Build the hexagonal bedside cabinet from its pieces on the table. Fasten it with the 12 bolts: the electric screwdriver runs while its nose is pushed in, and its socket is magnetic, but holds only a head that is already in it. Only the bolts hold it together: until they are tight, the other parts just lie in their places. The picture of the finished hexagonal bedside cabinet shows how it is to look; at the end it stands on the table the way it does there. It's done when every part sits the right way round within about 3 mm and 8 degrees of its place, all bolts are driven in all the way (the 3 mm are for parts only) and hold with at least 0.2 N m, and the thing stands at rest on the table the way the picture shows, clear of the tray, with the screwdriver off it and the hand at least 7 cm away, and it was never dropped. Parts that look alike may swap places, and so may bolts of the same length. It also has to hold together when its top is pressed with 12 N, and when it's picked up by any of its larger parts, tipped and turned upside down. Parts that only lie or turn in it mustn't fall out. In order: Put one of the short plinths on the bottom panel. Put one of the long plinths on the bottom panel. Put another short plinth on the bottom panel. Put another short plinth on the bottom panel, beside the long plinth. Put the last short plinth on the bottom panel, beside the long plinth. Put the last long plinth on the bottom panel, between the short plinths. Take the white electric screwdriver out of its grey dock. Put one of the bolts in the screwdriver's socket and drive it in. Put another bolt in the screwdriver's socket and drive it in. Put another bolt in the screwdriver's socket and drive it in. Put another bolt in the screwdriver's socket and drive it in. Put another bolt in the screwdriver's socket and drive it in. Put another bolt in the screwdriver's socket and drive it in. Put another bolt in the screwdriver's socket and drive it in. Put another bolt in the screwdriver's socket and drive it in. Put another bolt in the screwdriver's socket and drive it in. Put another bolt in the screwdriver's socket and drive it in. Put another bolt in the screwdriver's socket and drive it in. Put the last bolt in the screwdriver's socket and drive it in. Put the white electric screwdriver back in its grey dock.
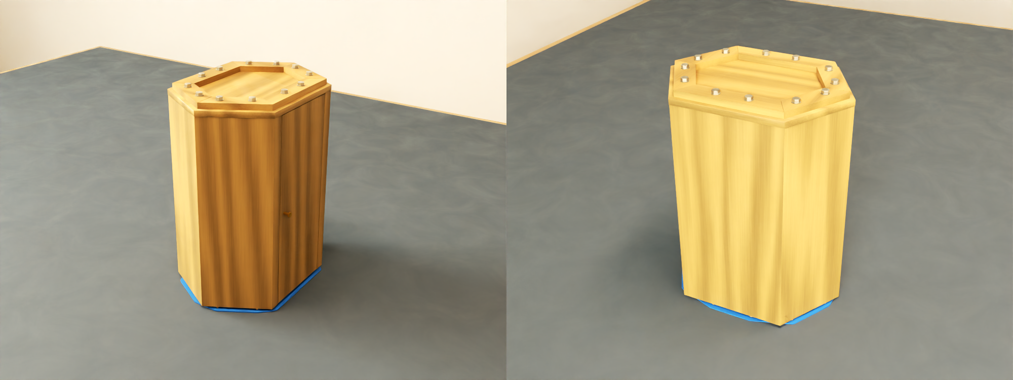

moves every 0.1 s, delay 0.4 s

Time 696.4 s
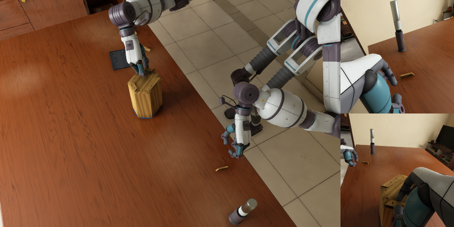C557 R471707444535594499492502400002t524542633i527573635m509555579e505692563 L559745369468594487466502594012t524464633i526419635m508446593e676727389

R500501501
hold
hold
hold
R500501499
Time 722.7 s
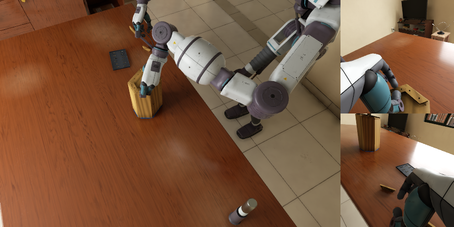C557 R462745553527594479441498419011t524536633i526581636m509554593e550692656 L468706416465594501499498600001t525457633i527427635m509444578e581677382

Lt500505500i500495500m500501503
Lm500502508
Li499498500m500502509
Lt499501500i499499500m500500509
Lm500499506
L501499499m500499504
Lm500500502
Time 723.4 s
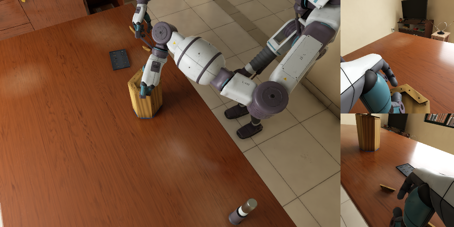C557 R462745553527594479441498419011t524536633i526581636m509554593e550692656 L468707416465594501499499600008t525462633i527421635m509446582e581677382

L500498500
hold
hold
hold
hold
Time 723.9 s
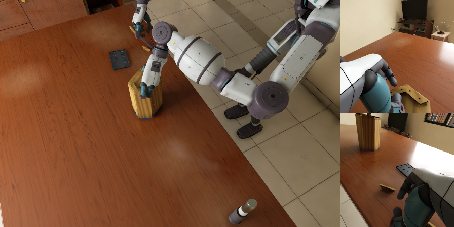C557 R462745553527594479441498419011t524536633i526581636m509554593e550692656 L468706416465594501499499600010t524463633i526420635m509446592e581677382

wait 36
R500500498 L500499500
R500501494 L500497500
R500503487 L500493499500502500500
R501505480 L501489497500504500500
R502506475 L503485493500508500500
R503506473 L505482488500512500500
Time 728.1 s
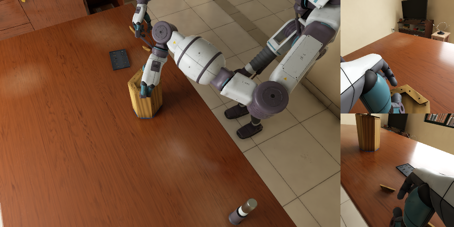C557 R462745552527594479441498419011t524536633i526581636m509554593e550693656 L468706416465594501499499600010t524463633i526420635m509446592e581677382

R502506473 L507482480500515500500e526486476
R502508474 L509485475500518501500
R502510479 L511489471500520501500
R502512487 L512492469501520500500
R502511495 L512495468501520500500e543492475
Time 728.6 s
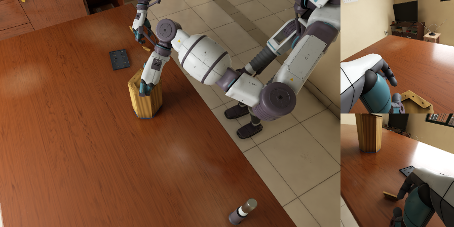C557 R462748541527594479441499419011t524536633i526581636m509554593e547698650 L469699413465594505513499599010t524463633i526420635m509446592e585674378

R503509501 L511496469501521501500
R504505505 L512498469501521501500
R504502506 L512498467501520501500
R503502504 L511500468501519500500
R502502501 L510500472501517500500e529492489
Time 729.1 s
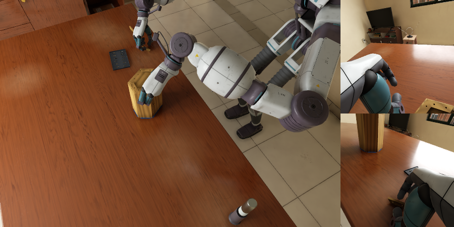C557 R463753534527594479441499419011t524536633i526581636m509554593e545703645 L475695398469594516545499589010t524463633i526420635m509446592e604669365

R500503499 L508501478501513501500
R498503498 L505501484501509501500
R498503498 L503501491500505500500
R499502499
hold
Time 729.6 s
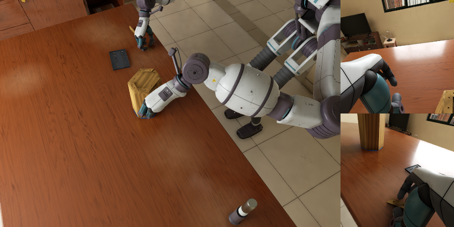C557 R465754535527594479441498419011t524536633i526581636m509554593e547703647 L481694384477594526572499569010t524463633i526420635m509446592e621666357

R500501500
hold
hold
hold
hold
hold
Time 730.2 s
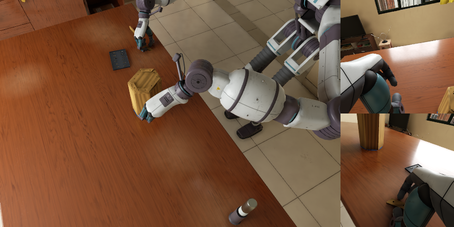C557 R464755535527594479441498419011t524536633i526581636m509554593e546704646 L482694381478594527576499565010t524463633i526420635m509446592e626665356

hold
hold
Rt500500501
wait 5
Ri500499500
Rt500504500i500495500
hold
hold
Rt500502500
Rt500498499i500499499
Rt500500499i501497499m500500498
Rt500503498i501495498m500499496
Rt500503499
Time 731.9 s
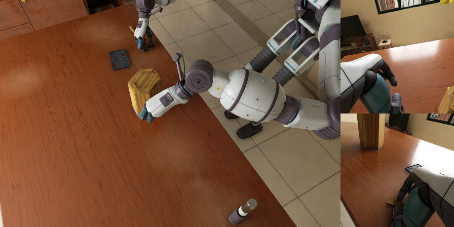C557 R464755535527594479441499419005t525540633i526576636m509554593e546704646 L482694381478594527576499565010t524463633i526420635m509446592e626665356

Rt500503499i500496499m500500496
Rt500503499m500500496
R500501501t500504499i500496499m500500496
Ri501495498m500500496
Rt500505499m500500496
Rm500500496
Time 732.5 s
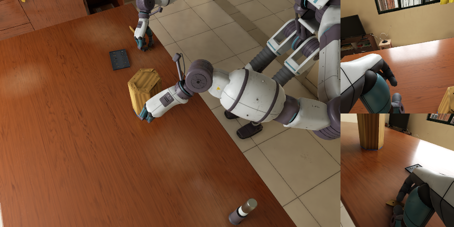C557 R464755535527594479441498419002t524540632i527573634m509554589e546704646 L482694381478594527576499565010t524463633i526420635m509446592e626665356

Rm500500497
R500501500m500501498
Rm500501498
Rm500502498
hold
